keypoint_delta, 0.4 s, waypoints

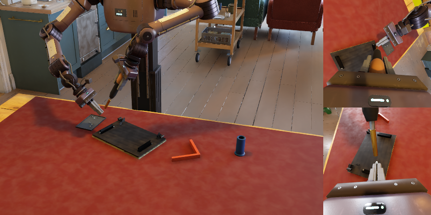R -302 869 1632, 67 71 -22, -30 0 -95, 2. L -202 712 1601, -48 87 15, -42 -37 83, 34. Base. Camera 1007, 0 46 89, 100 1 0

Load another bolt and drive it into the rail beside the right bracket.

R500500500499500496502500505 L491515502514513472486487529 B500500500
